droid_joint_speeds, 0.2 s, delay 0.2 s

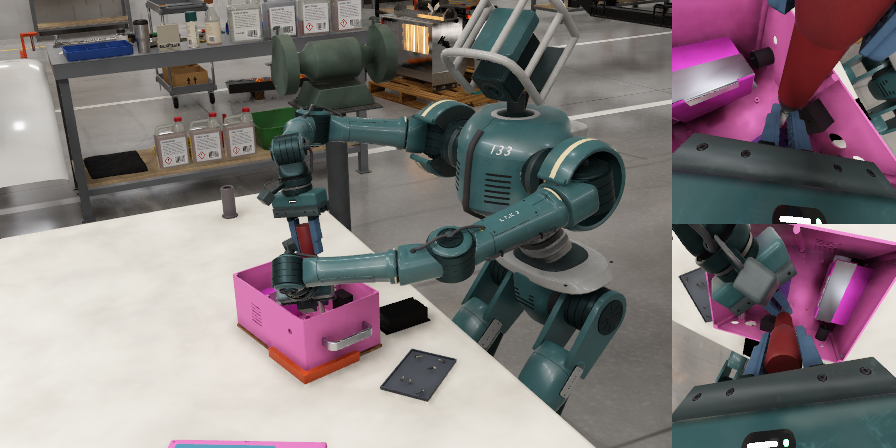R joints 99 33 -89 90 -75 88 27, 488 -105 188, -5 20 -98, 49 -85 -19, 34. L joints 75 -4 -75 33 -63 96 -88, 484 -80 76, -56 -51 -65, -76 63 17, 11. Torso joints 302. Base. Camera 1159 1205 833, -45 -81 -38, -86 51 -5

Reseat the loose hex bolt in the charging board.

[0.00, 0.00, 0.00, -0.01, 0.00, 0.00, 0.00, 1.00, -0.08, 0.27, 0.02, 0.51, -0.01, -0.31, 0.35, 1.00, 0.000, 0.000, 0.000, 0.00]
